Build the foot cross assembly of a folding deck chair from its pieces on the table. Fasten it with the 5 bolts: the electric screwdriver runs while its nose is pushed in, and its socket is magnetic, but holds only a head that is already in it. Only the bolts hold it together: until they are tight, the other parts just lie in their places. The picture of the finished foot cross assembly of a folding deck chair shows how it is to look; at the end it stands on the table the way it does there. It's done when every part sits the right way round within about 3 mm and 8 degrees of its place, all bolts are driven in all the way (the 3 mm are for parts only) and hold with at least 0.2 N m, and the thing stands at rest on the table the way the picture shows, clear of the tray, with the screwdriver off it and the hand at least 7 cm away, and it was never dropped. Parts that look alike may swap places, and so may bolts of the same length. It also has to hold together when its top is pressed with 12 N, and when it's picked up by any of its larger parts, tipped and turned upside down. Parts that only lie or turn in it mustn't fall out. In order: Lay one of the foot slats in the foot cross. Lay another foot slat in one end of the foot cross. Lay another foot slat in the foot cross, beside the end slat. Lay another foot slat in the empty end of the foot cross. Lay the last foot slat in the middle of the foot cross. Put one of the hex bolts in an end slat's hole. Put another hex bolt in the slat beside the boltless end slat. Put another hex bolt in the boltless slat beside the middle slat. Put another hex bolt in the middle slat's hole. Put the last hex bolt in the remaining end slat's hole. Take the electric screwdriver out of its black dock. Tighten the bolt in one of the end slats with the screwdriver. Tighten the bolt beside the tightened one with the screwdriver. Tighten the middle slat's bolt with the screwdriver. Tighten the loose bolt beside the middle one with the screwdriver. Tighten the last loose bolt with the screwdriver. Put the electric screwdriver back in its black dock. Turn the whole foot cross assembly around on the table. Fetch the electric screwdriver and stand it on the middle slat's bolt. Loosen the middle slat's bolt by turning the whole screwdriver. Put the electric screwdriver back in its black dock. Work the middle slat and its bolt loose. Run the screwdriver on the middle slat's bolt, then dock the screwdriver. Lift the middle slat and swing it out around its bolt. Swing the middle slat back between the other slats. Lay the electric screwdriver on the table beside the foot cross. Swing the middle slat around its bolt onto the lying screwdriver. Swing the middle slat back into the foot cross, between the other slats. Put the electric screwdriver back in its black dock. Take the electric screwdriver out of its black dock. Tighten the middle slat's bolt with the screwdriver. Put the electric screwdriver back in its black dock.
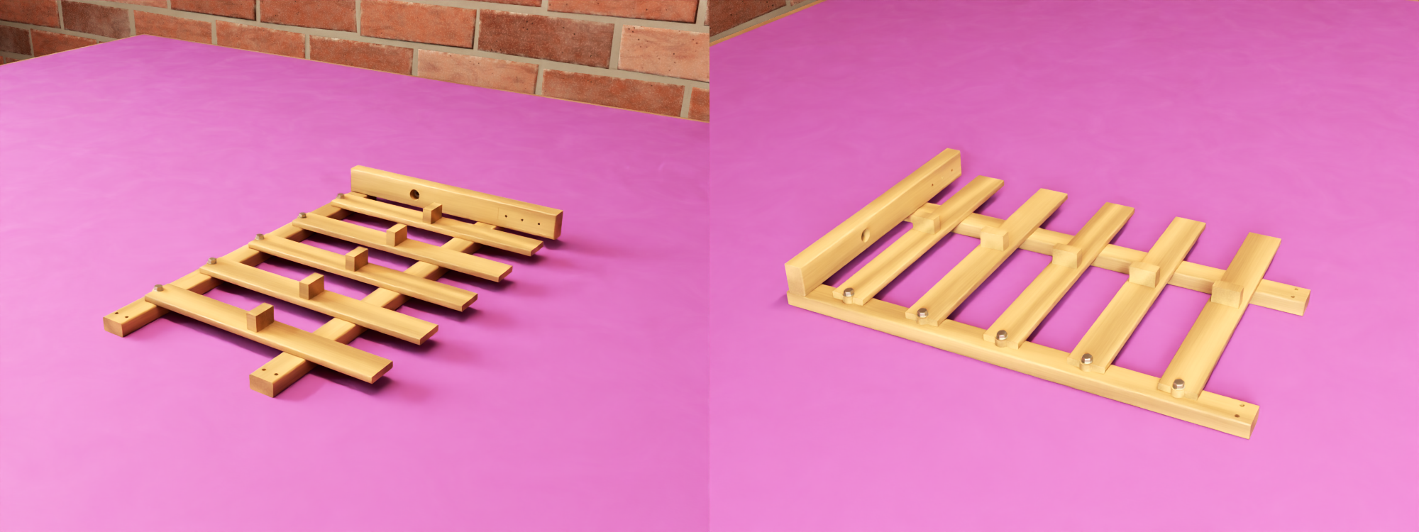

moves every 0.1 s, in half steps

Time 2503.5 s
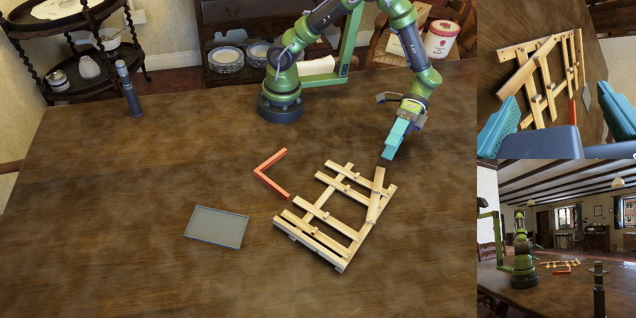C548 R598659398449546427474411462094e580572454

R510498505488466505500e493492507
R513498505488466505500
R513498505488466505500e493496498
R511498506488466505500
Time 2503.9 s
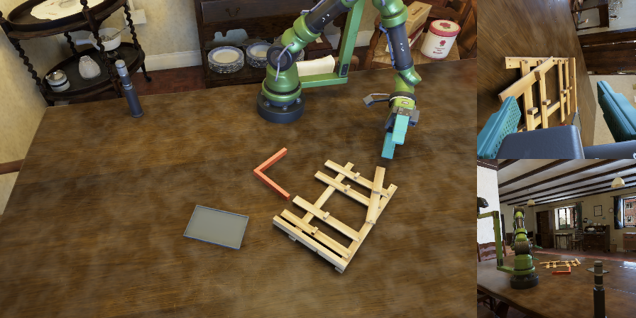C548 R601658399469537412488407465094e579570455

R510504505491472503500
R510510505493478501500
R506516503494484500500
R504520502497492500500
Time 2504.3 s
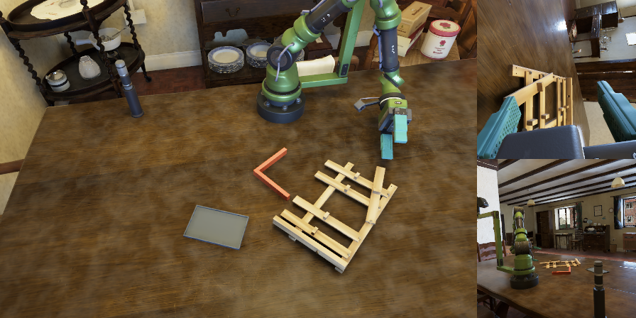C548 R603660400485532406495405469094e580571455

R503518500499498501500
R500512500e506510486
hold
R500502500500500500500
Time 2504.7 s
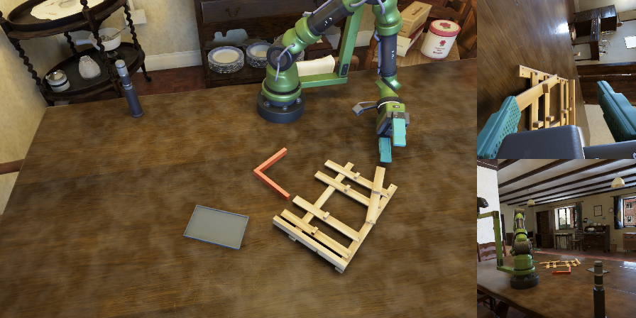C548 R603663400486531406496405469094e582573453

hold
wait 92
R499502499
R499506499
R499508499497500500500
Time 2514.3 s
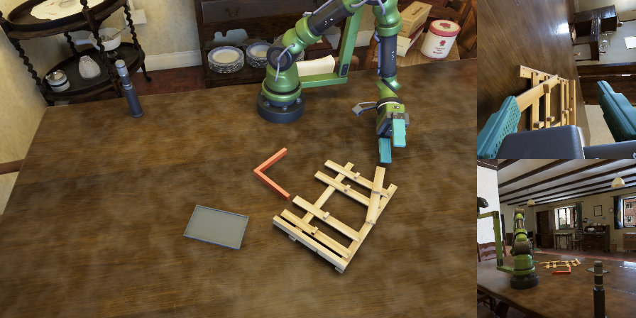C548 R603664400486531406496405469094e582573453

R500508500
R499510501
R499510501
R500510500499500501500
